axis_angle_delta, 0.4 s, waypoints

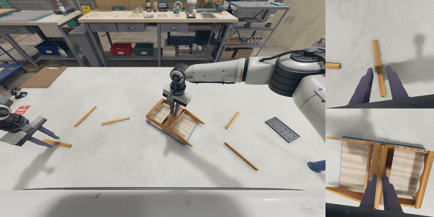R 510 -64 88, 0 0 -100, 57 82 1, 16. L 358 579 38, 0 0 -100, -98 18 0, 34. Base. Head 0 52. Camera 145 0 594, 62 0 -79, 0 -100 0

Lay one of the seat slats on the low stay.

right position: -0.1 0.1 -0.1; rotation: 0.75 -0.60 -0.27 0.1; gripper: 1.2
left position: 0.0 0.0 -0.1; rotation: 0.20 -0.95 0.24 0.1
head: 0.1 0.1
